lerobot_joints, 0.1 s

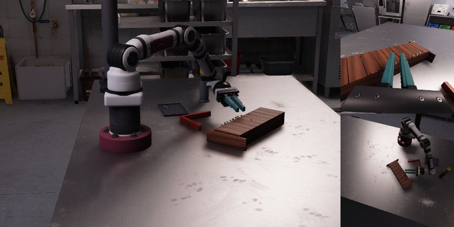R joints -46 79 65 -102 126 -75, 398 122 75, 23 -96 -16, -97 -23 -2, 12. Camera 49 -1636 621, 6 95 -30, 100 -6 -1
{"j1.pos": -46.1, "j2.pos": 78.5, "j3.pos": 64.5, "j4.pos": -101.8, "j5.pos": 125.7, "j6.pos": -74.5, "grip.pos": 15}

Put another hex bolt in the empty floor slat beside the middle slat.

{"j1.pos": -49.6, "j2.pos": 73.2, "j3.pos": 69.1, "j4.pos": -94.8, "j5.pos": 123.2, "j6.pos": -65.8, "grip.pos": 15}
